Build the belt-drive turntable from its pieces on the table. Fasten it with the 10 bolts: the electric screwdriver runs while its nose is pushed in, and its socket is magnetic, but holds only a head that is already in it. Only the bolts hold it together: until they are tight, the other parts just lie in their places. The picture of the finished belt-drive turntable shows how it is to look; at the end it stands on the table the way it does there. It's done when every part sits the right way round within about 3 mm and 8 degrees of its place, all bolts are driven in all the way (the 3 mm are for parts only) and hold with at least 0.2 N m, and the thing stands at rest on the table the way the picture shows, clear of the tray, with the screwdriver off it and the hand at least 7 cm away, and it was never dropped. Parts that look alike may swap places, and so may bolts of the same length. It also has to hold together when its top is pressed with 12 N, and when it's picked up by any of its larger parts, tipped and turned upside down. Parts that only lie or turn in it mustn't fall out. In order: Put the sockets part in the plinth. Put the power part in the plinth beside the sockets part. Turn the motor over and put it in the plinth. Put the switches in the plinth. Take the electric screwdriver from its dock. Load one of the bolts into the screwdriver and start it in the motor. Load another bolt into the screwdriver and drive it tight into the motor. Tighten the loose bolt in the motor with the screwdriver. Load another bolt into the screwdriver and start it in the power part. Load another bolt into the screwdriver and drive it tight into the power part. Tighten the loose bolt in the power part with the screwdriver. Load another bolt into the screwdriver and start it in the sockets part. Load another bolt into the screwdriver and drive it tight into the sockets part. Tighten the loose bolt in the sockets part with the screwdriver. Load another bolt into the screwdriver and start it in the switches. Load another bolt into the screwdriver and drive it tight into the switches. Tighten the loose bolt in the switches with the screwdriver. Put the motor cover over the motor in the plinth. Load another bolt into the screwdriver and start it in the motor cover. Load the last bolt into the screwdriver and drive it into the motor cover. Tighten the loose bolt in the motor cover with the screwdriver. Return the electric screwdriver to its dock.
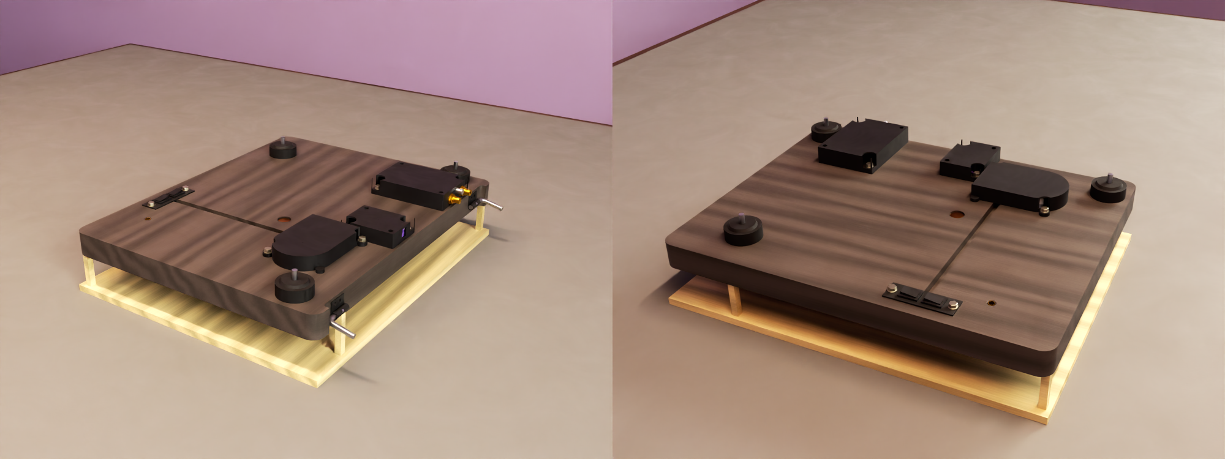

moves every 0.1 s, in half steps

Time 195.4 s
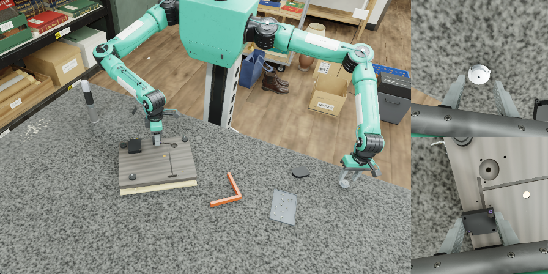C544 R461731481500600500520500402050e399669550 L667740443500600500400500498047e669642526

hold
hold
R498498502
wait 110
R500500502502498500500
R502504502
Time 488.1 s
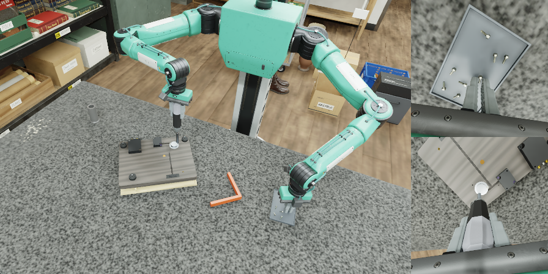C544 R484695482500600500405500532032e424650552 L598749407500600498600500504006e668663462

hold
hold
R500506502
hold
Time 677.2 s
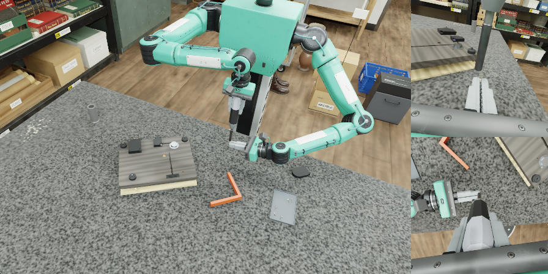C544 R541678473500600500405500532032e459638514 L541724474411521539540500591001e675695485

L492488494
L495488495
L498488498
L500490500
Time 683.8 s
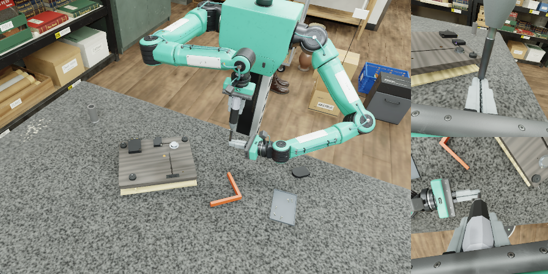C544 R541678473500600500405500532032e459638514 L540720472411521539540500591001e675693483

L498498502500500500514
L498498502500500500508
hold
hold
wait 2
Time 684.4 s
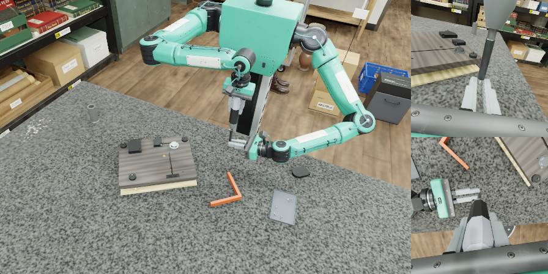C544 R541678473500600500405500532032e459638514 L540720472411521539540500591009e675693483

L500498502
L514498497
L530496487498500500500
L546502469485502495500
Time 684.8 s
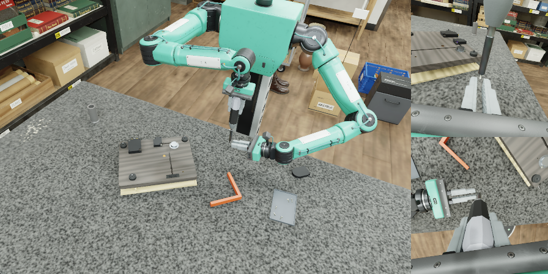C544 R541678473500600500405500532032e459638514 L543720471411521539540501592009e677692484

L556508450469506489500
R484496504 L557518436452512480500
R464498502 L552524429441518474500
R433502505 L544526424436524471500e493446461
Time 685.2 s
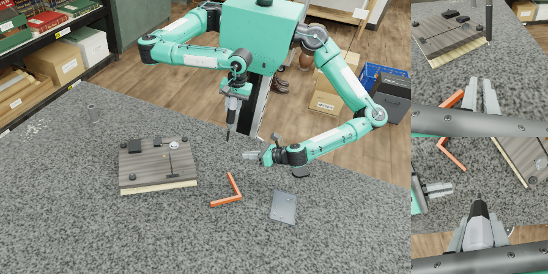C544 R536678473500600500405500532032e457639516 L556725456419548535551526582009e681683480

R410504508 L544524422438528471500
R394504512 L546522422440530469500
R388506513 L549522425442534468500
R386506514 L551520425445538467500
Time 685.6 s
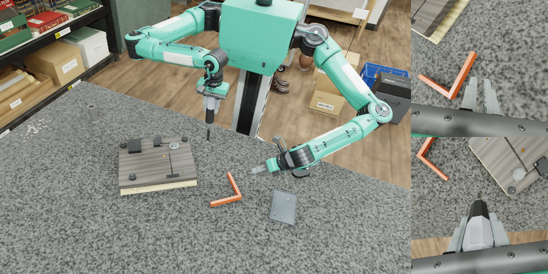C544 R514680475500600500405500532032e442641527 L566730439440576525575542551009e679674473

R386508512 L551520425451542464500
R386504512 L551518425454544461500
R383502510 L553518424456546461500
R386500512 L553518424462548459500e455474465
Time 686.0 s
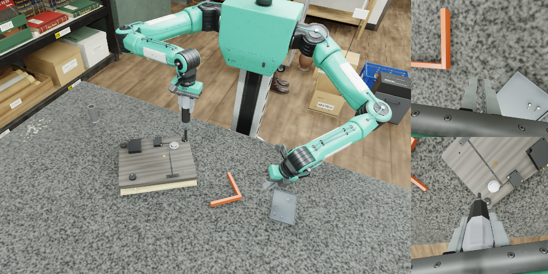C544 R490682476500600500405500532032e429642542 L577735422470595511595529511009e672669467

R388502513 L551518425466550459500
R388502513e463496564 L543524435473544461500
R386502512 L536532449480534468500e454496480
R385500510 L522534468489522480500
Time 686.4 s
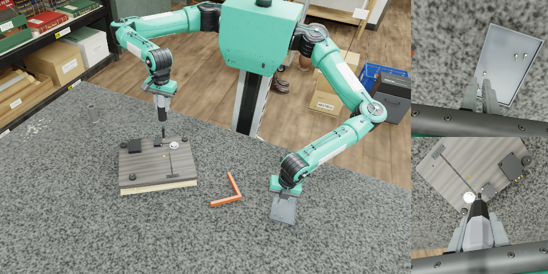C544 R466683478500600500405500532032e421642557 L586740409497600500598503480009e664666462

R387502509 L511530485493512489500
R387508509 L504528499
R385506508 L500516502
R395502509 L498510502
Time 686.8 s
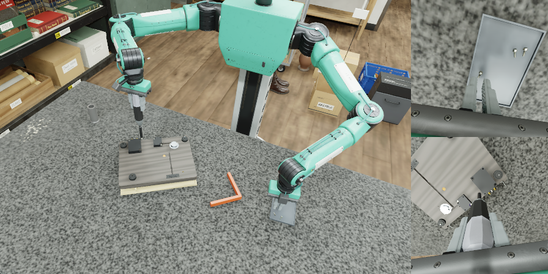C544 R442686479500600500405500532032e417642568 L587745408500600498597500477009e661667461

R412500510 L498506502
R440504505 L500502502
R466512502
R488516501
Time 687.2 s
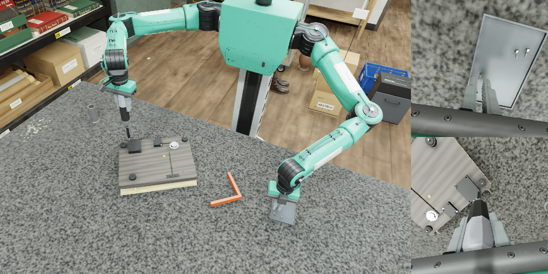C544 R430688480500600500405500532032e415643572 L586746408499600498597500477009e661667461

R498512500
R502508502 L500498502
R503504503
hold
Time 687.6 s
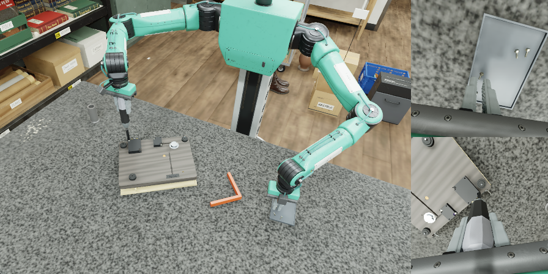C544 R430691480500600500405500532032e415644572 L586746408499600498597500477009e661667461

hold
hold
hold
hold
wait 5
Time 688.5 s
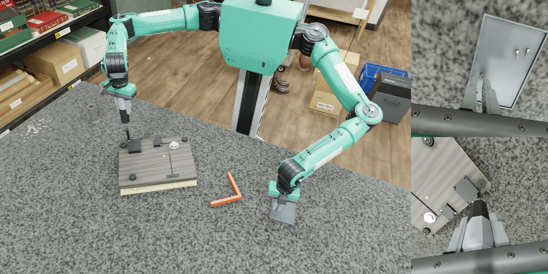C544 R430691480500600500405500532032e415644572 L586746408499600498597500477009e661667461

hold
hold
hold
hold
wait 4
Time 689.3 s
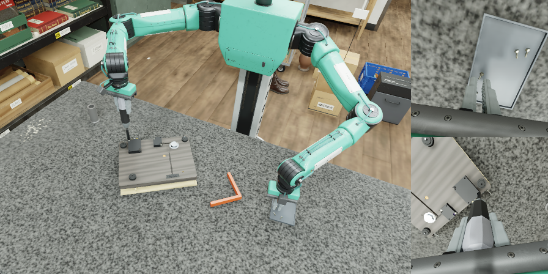C544 R430691480500600500405500532032e415644572 L586746408499600498597500477009e661667461

hold
hold
hold
hold
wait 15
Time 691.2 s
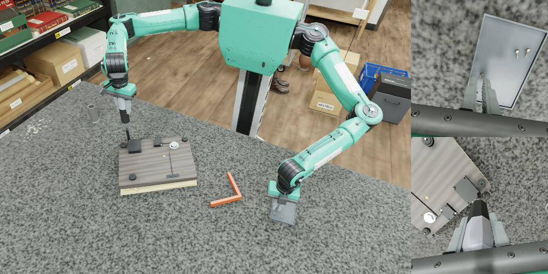C544 R430691480500600500405500532032e415644572 L586746408499600498597500477009e661667461

L502500502500502500500
L502502502500506500500
L500504500500506500500
L500506500500504500500
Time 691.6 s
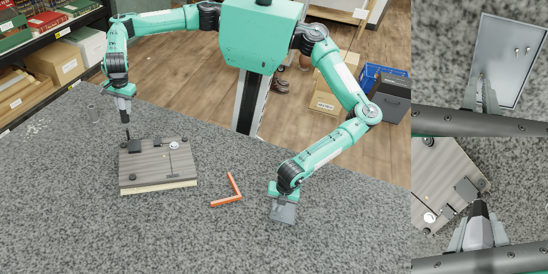C544 R430691480500600500405500532032e415644572 L586747408499600498597500474009e661667461

L502506502500504500500
L503506503
L502506502
L500508502
